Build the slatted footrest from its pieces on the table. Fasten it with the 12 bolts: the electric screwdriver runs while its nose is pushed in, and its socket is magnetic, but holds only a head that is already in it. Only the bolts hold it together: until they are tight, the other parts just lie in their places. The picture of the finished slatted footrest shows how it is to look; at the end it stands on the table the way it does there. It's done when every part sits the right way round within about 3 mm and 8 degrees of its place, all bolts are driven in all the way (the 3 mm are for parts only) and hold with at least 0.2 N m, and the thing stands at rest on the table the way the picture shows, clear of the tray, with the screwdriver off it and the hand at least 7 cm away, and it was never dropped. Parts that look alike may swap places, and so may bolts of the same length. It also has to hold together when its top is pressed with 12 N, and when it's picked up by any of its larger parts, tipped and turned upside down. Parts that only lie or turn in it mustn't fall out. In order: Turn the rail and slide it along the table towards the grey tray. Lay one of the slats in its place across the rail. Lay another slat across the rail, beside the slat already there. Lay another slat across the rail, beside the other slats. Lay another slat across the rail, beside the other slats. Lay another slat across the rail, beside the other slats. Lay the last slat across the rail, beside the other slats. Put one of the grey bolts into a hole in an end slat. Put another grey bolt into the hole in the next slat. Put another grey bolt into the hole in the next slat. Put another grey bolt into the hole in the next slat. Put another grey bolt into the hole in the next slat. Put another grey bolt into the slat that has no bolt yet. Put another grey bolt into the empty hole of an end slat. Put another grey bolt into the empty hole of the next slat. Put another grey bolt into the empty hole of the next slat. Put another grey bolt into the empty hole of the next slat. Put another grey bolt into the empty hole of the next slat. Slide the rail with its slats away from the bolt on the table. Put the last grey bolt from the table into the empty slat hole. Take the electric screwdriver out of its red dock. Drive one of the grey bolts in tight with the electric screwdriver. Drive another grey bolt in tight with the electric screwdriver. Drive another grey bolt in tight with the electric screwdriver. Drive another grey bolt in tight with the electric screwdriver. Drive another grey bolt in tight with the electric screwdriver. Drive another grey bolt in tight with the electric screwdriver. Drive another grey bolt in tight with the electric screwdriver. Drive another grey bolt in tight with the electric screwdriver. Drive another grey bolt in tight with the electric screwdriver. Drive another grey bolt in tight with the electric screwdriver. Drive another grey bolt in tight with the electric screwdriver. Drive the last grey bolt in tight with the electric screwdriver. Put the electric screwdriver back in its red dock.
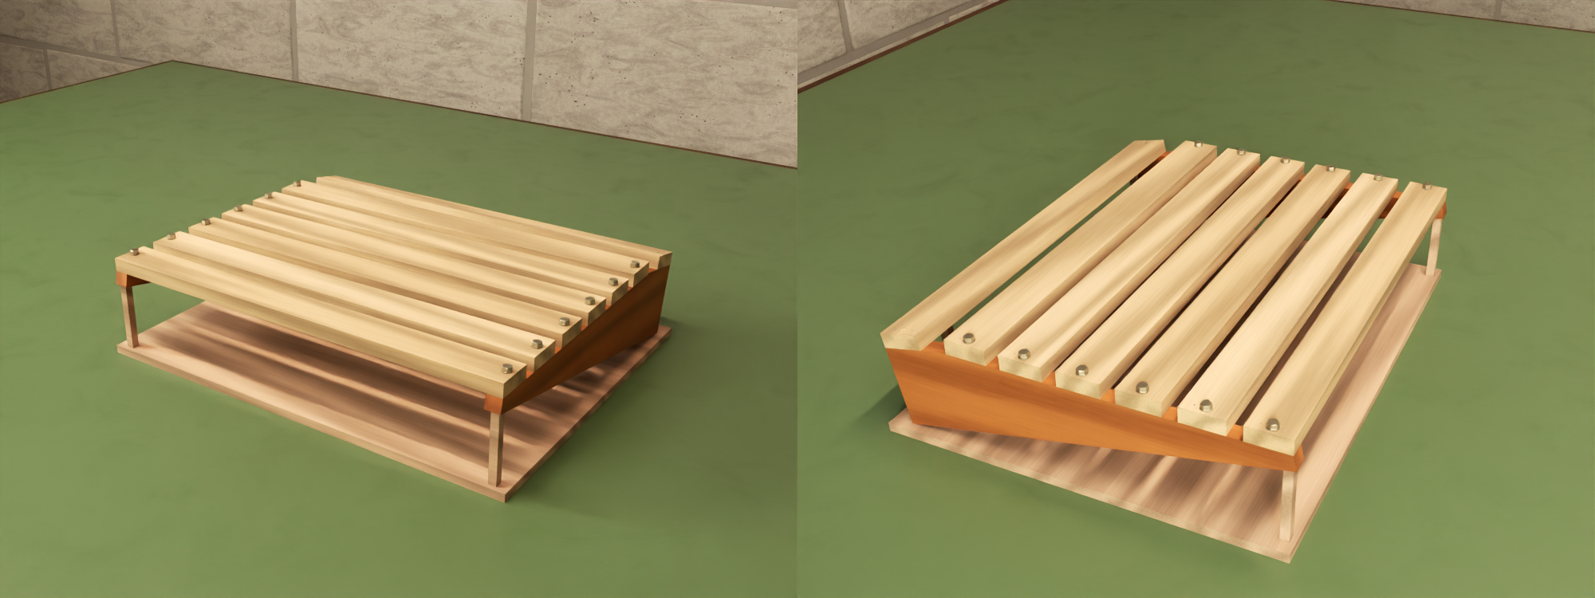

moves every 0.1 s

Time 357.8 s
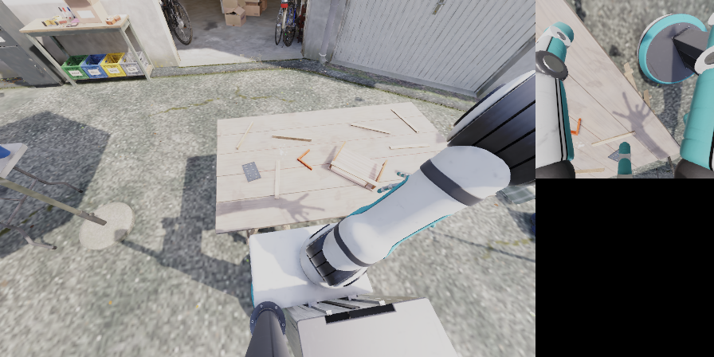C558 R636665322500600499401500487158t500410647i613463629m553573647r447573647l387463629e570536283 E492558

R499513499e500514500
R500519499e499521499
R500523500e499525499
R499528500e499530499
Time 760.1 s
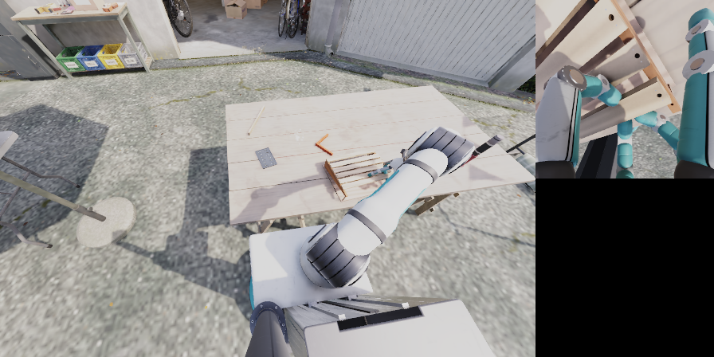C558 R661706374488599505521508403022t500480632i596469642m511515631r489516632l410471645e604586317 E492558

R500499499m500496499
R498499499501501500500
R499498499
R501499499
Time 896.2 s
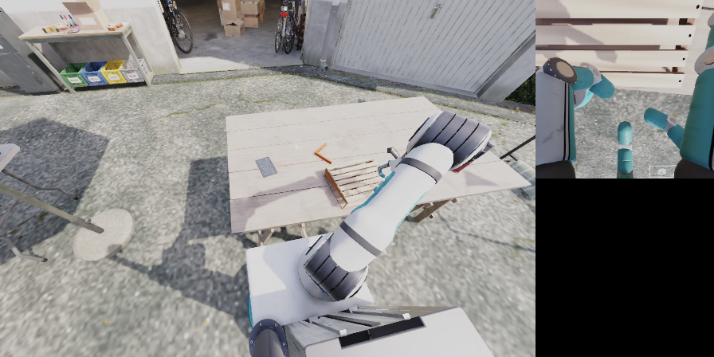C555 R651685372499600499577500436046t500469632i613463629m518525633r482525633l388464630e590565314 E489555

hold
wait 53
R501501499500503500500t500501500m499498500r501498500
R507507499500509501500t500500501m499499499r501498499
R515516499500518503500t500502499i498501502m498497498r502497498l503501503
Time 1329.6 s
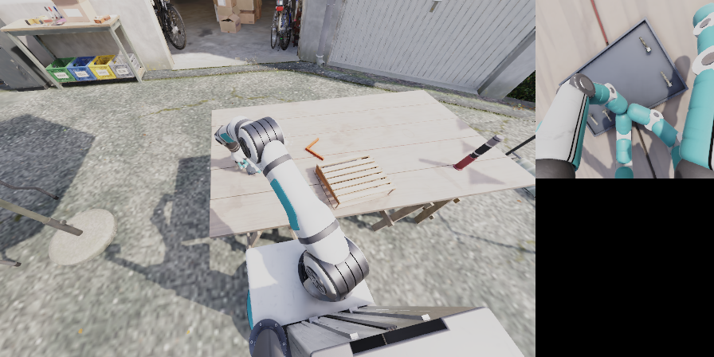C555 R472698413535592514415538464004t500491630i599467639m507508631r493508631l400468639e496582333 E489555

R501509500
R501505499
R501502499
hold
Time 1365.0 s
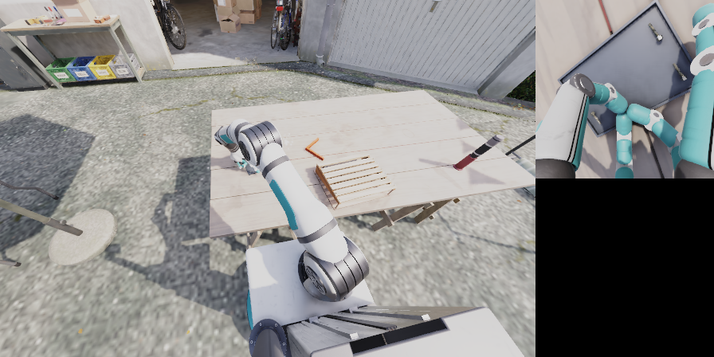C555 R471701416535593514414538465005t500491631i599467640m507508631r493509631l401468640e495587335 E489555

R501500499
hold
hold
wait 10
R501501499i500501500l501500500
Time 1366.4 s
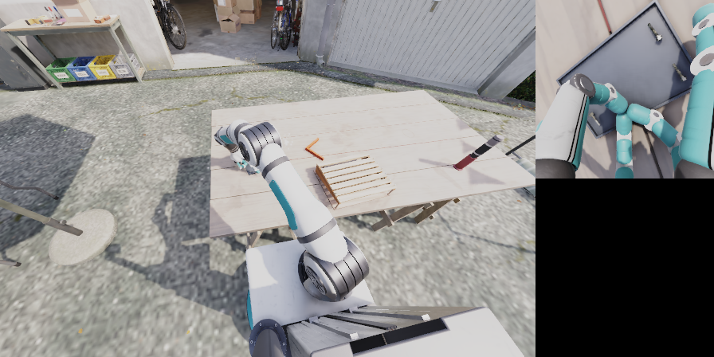C555 R471701416535593514415538465005t500491631i599467640m507508631r493509631l401468640e495587335 E489555

R500503499i499501501l502501501
R500503499i497501502l503501501
R500504499m498500500l503501502
R499504499i497501502m497501500r502501500
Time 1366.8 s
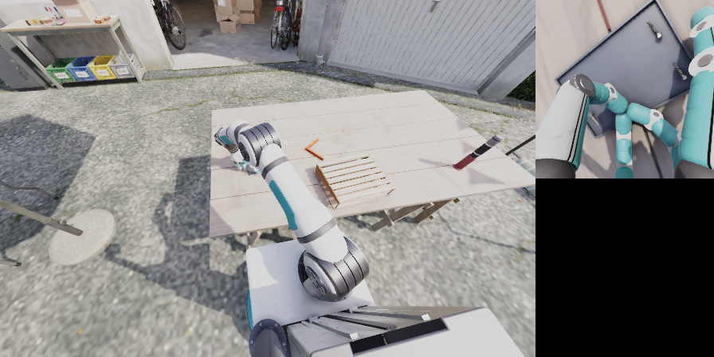C555 R470702417535593514414538465003t500491631i597468641m507507630r493507630l404469641e494588336 E489555

R498503498m497502501
R498500498501501498500
R498498497502501496500r502502501
R497496497502500495500i501500499l499500500
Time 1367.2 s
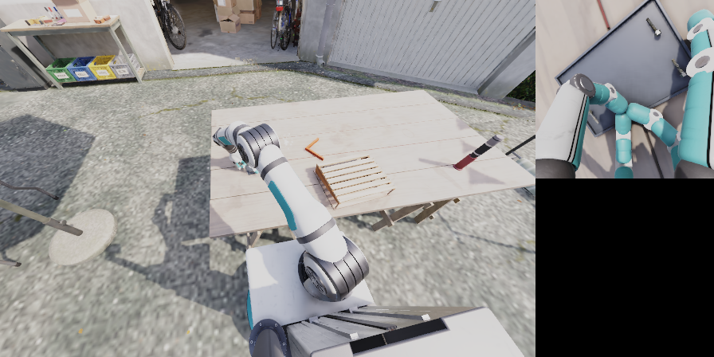C555 R469702416537592515415540466003t500491631i595469642m507507631r493507631l405469642e493589335 E489555

R496495497502500496500l499500499
R496496497501500497500t500501500
R496498497501500498500r503500498
R498500497500500501500m496500498
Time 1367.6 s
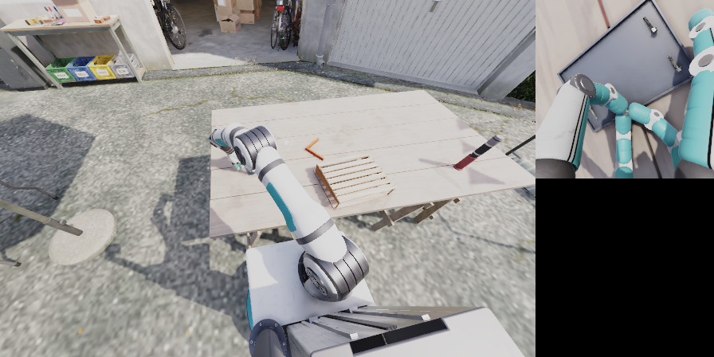C555 R468701416542589517417545467005t500491631i596469641m508508632r492508632l404469641e491590334 E489555

R499501498498500505500i501499500m498499498r503499498l499499500
R499502498496500510500m497499498
R499502499494500514500
R500501499494500514500
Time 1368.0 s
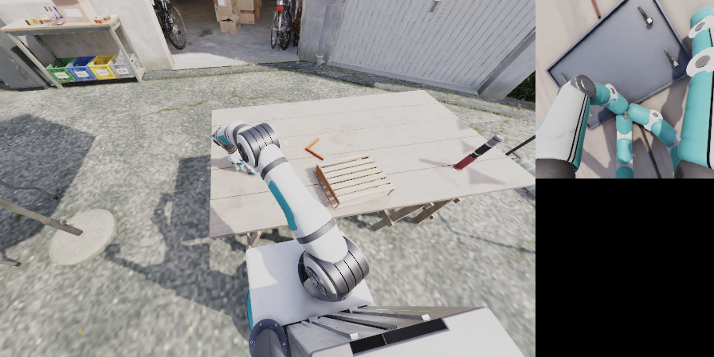C555 R467702415530595512412532465002t500492631i597468641m506508631r494507631l403468641e495587335 E489555

R501501498494500513500r501500500
R500500499496500511500l500500499
R500500499497500508500
R501498499498500505500i500500499
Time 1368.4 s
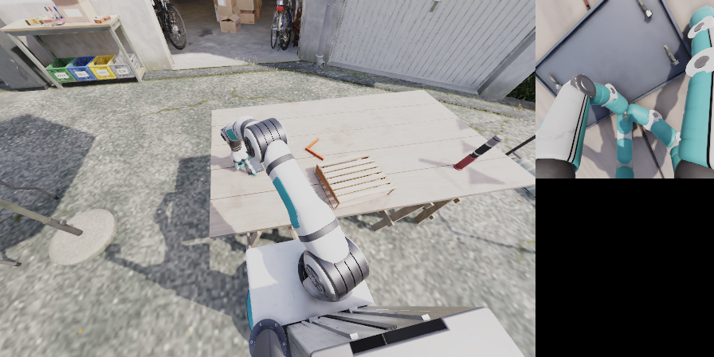C555 R466703414515599506408516463002t500491631i597468641m506507631r495507631l404468641e499585336 E489555

R502495500l499500500
R502489501
R502484500500500501500i501500500
R502482500497500507500
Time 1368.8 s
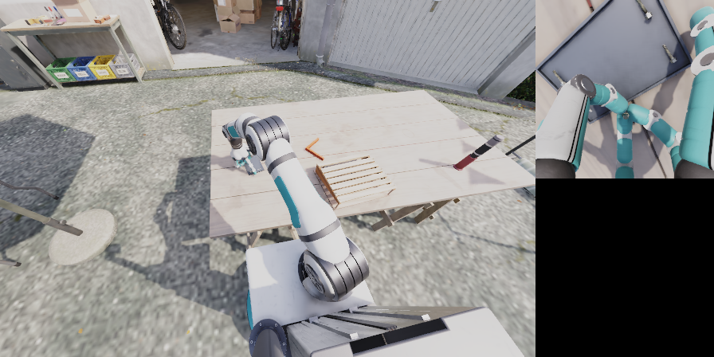C555 R466699415513599505408513463002t500492631i597468640m506507631r495507631l402468641e500582336 E489555

R503483500494500512500
R503488500496500510500
hold
hold
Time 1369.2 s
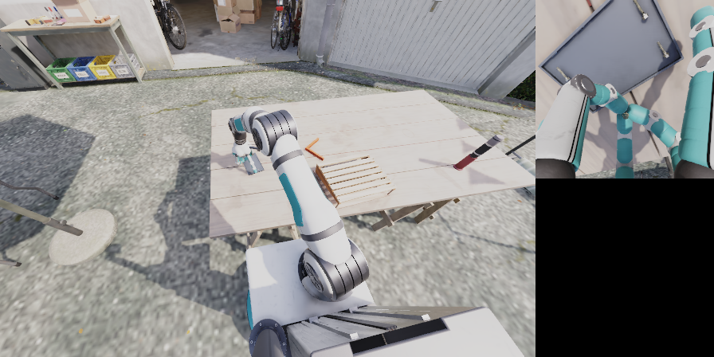C555 R466695415500600500407500462002t500492631i598468641m506507631r495507631l402468641e504578336 E489555

hold
hold
hold
hold
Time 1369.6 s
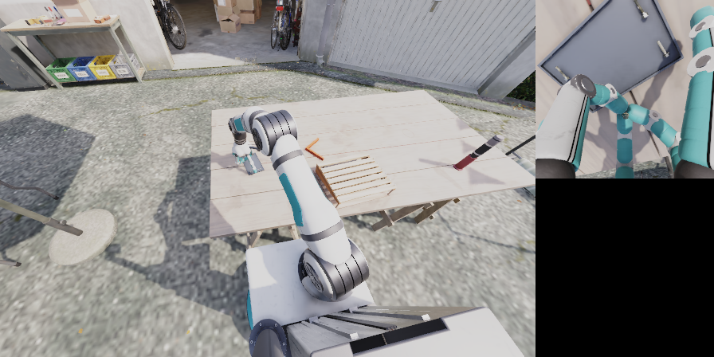C555 R466695415501600500407500462002t500492631i598468641m506507631r495507631l402468641e504579336 E489555

hold
hold
hold
hold
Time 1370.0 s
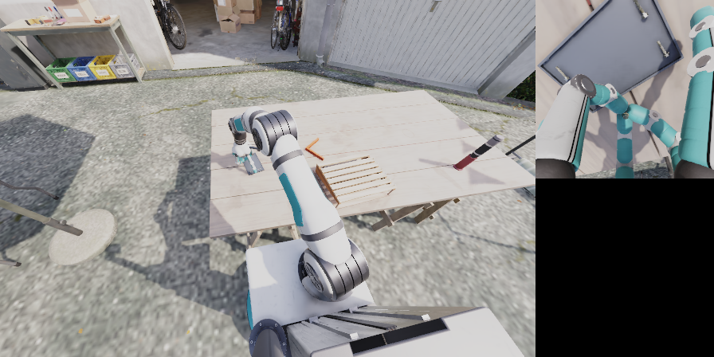C555 R466695415501600500407500462002t500492631i598468641m506507631r495507631l402468641e504579336 E489555

hold
hold
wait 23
R505495498500503500500
R509490497500507500500
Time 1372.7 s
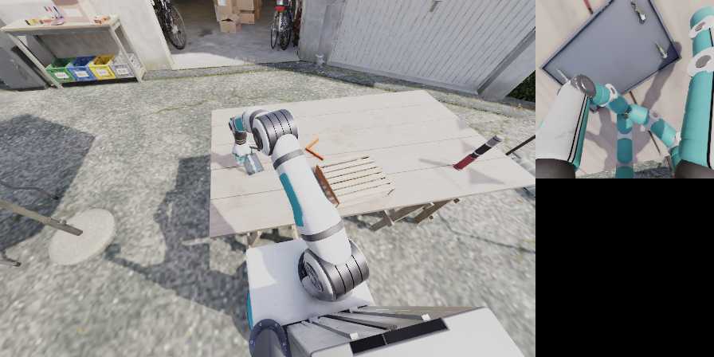C555 R467694414501600500406501465002t500492631i598468641m506507631r495507631l402468641e505578336 E489555

R517481494500514500500
R524474491500520500500
R531467489500526500500
R537465487500530500500
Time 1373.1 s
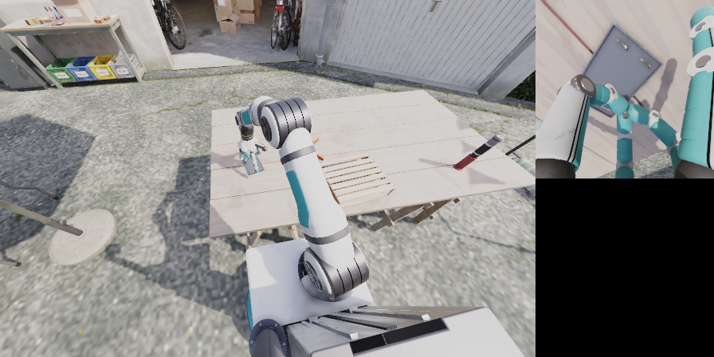C555 R478683410500600500400500497002t500492631i598468641m506507631r495507631l402468641e510567332 E489555

R541466486500533500500
R543471485499536500500
R546478484499539500500
R549486484499540500500
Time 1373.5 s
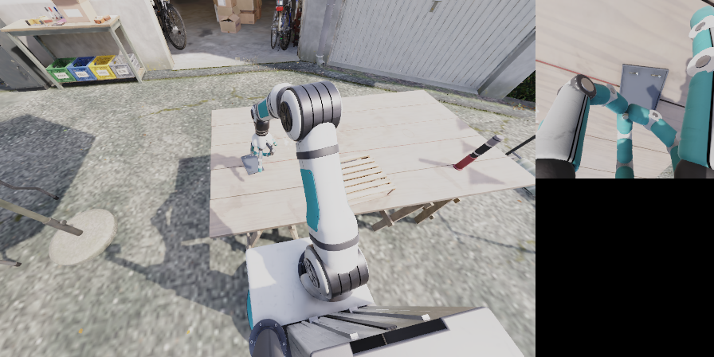C555 R496672404500600500413500549002t500492631i598468641m506507631r495507631l402468641e520554323 E489555

R551492483500542500500
R551496482500543500500
R551498482500544500500
R551499482499544500500
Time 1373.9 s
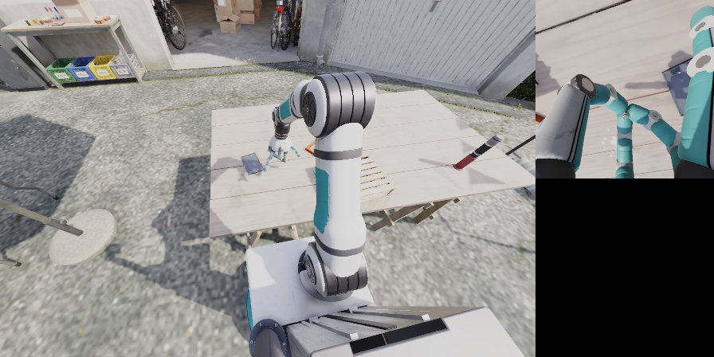C555 R517671397500600500460499591002t500492631i598468641m506507631r495507631l402468641e529547317 E489555

R552498483499544500500
R553498484499544499500
R553499483500544499500
R552499482500544499500
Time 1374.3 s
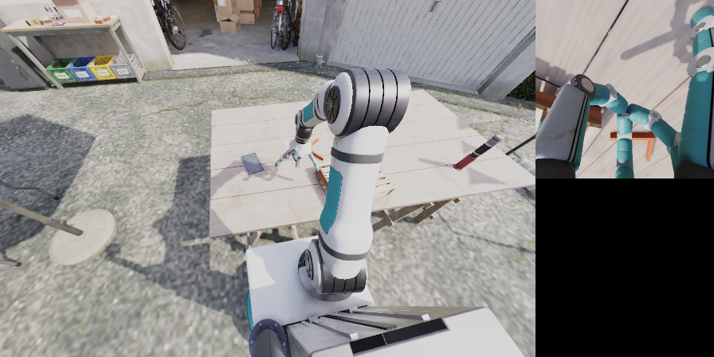C555 R539671389500600500523500597002t500492631i598468641m506507631r495507631l402468641e538543312 E489555

R552499482500544500500
R552499483500544500500
R551503483500543499500
R549507484499542499500
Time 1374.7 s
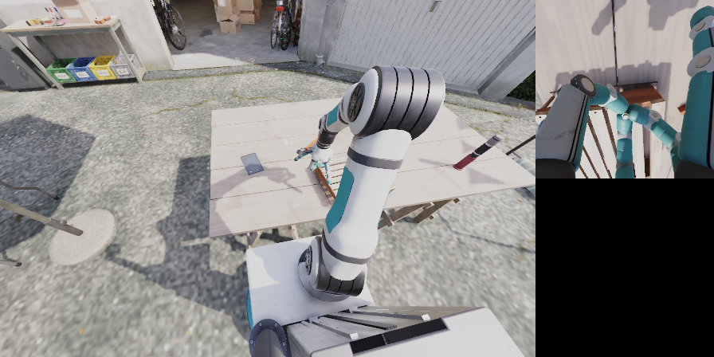C555 R560672382500600500577500564002t500492631i598468641m506507631r495507631l402468641e546541308 E489555

R543510485499537500500
R536511488500531500500
R526511491500522499500
R517509493500514499500
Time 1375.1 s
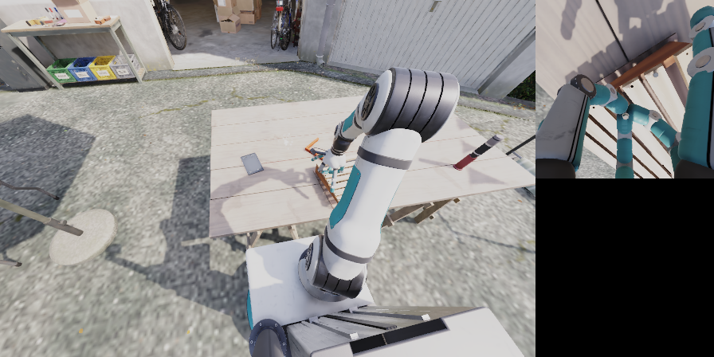C555 R573676378500600499596501530002t500492631i598468641m506507631r495507631l402468641e552542309 E489555

R508505496
hold
R500500499500500499500
hold
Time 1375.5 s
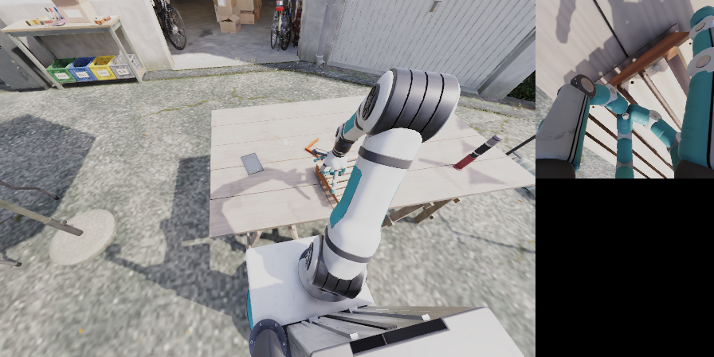C555 R575678377501600499597500524002t500492631i598468641m506507631r495507631l402468641e553543309 E489555

hold
hold
hold
hold
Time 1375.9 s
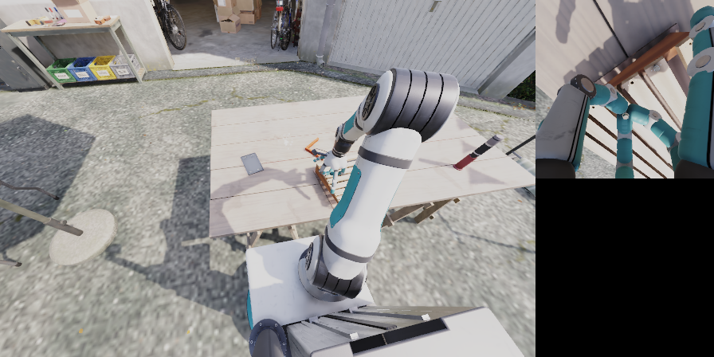C555 R575678377501600499597499524002t500492631i598468641m506507631r495507631l402468641e553543309 E489555

hold
hold
hold
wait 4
R499503501
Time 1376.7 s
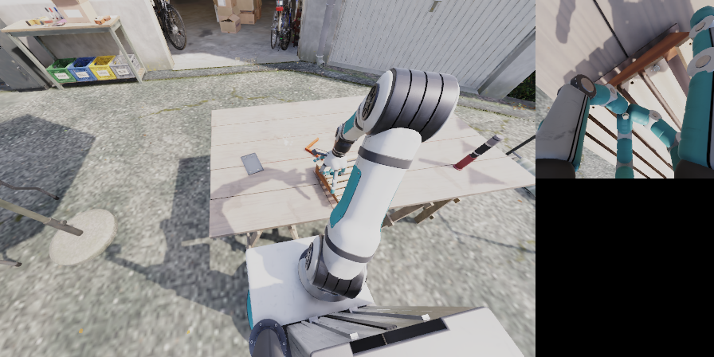C555 R575678377501600499597499524002t500492631i598468641m506507631r495507631l402468641e553543309 E489555

R498508504
R497512507500500501500
R497514508
R498511505
